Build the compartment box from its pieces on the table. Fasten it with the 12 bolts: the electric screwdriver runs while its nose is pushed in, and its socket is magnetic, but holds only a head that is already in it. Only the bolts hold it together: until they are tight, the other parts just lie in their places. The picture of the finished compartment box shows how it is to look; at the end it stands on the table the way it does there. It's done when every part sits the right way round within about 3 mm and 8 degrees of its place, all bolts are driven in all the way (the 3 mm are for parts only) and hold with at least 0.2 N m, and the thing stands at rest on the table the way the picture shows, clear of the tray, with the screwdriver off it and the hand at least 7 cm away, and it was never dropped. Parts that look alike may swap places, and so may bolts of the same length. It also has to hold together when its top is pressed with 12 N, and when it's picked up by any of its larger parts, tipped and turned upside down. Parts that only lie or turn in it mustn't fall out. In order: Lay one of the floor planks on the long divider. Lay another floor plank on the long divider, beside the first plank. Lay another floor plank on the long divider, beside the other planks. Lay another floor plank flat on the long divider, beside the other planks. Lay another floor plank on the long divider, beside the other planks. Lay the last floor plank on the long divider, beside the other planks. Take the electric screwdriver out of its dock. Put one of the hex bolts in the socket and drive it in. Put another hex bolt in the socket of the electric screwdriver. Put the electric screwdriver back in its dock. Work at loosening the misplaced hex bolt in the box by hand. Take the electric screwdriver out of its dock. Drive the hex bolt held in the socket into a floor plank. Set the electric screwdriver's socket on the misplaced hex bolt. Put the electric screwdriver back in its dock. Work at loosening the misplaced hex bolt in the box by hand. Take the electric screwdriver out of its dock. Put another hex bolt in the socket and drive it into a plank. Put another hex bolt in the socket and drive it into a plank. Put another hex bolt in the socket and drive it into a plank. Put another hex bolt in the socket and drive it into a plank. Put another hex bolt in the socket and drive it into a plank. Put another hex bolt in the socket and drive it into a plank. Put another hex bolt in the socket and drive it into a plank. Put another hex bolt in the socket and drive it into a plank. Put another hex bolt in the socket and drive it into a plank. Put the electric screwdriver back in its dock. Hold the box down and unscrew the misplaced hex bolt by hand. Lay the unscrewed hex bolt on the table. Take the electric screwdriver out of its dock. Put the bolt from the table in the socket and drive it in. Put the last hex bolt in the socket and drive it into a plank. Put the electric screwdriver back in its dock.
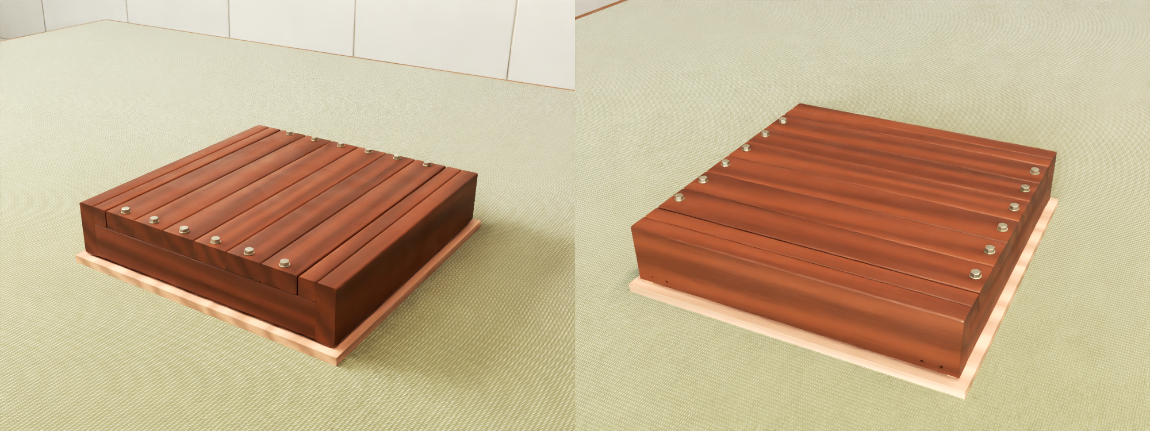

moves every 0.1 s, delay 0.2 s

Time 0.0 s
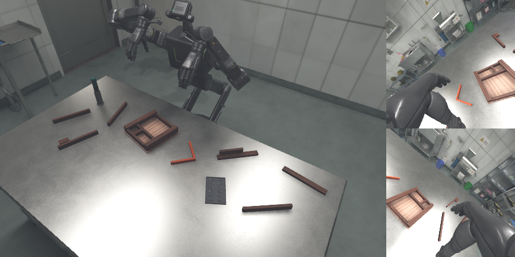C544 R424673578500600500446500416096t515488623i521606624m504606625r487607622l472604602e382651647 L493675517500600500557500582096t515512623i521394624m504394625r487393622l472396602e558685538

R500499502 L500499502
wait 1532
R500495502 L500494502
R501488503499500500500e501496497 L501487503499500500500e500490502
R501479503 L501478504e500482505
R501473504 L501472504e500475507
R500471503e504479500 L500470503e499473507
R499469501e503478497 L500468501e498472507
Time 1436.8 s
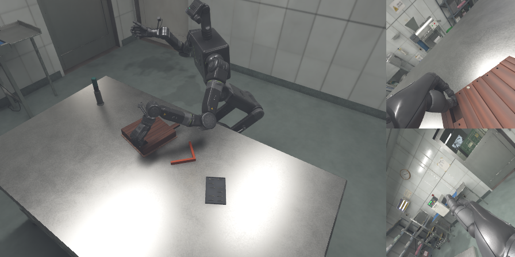C544 R392691695420497440440498580000t564595580i523581605m505584611r486578605l468569591e481748744 L428755483500600500576500565000t515461625i520455623m506455570r490458562l478459556e516740514

Lt504490496
Li499502499
hold
Lt501494498i499499501
Lt501501499i498492502
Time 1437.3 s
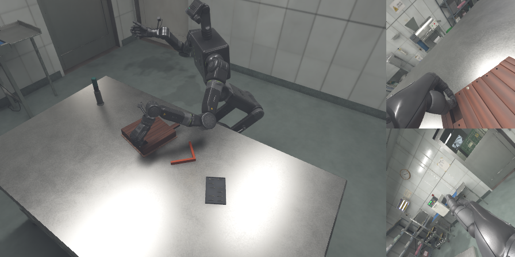C544 R392692695420497440440498580000t564595580i523581605m505584611r486578605l468569591e481748744 L427755483500600500576500565000t516461624i518455622m506455570r490458562l478459556e516740514

Lt502506500i498486503
hold
Lt501504501
Lt499502500
Lt498501500
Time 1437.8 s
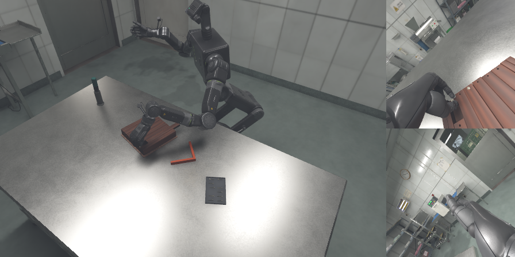C544 R392692695420497440440498580000t564595580i523581605m505584611r486578605l468569591e481748744 L428755483500600500576500566003t517466624i516443625m506455570r490458562l478459556e516740514

Lt501500500
Lt500499500m500500502r500501501l500500501
Lt499499500i499499500m500501504r500502504l501501503
Lt499499500m500501504
Lt499501500i499498500m500500502r500501503
Lt500501500m500500501
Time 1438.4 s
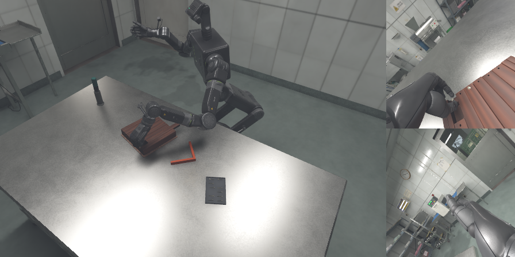C544 R392691694420497440440498580000t564595580i523581605m505584611r486578605l468569591e481748744 L428755483500600500576500566004t516467625i516441625m507456572r490459563l478460557e516740514

hold
Li500499500
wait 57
L501496500
L501491501t500501500i500499500
L501487503t500505500i500495500e500494497
L503485506500499500500
L504486508i499496500
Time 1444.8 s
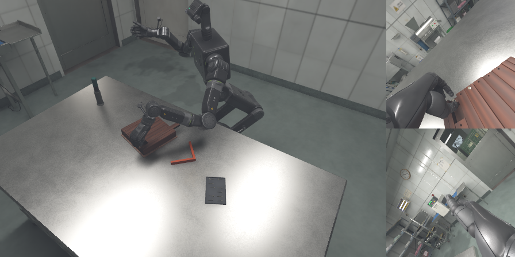C544 R392692694420497440440498580000t564595580i523581605m505584611r486578605l468569591e481748744 L428754483500600500576500565005t515468625i516439625m507456574r490460566l479460559e516739513

L503488508
L502492505
hold
hold
L501499501
